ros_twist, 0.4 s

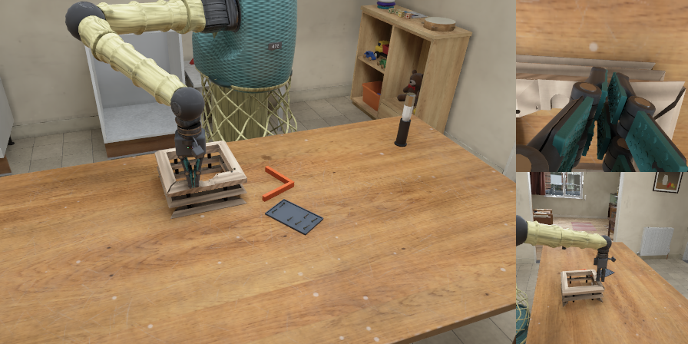R 698 -540 126, -1 0 -100, -36 -93 0, 5. Base. Camera 1705 -862 816, -74 39 -54, 46 89 1

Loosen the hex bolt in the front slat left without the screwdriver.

twist: {linear: {x: 0.001, y: 0.014, z: 0.000}, angular: {x: 0.02, y: 0.00, z: 0.70}}
gripper: {position: 0.000}
cmd_vel: {linear: {x: 0.000, y: 0.000}, angular: {z: 0.000}}
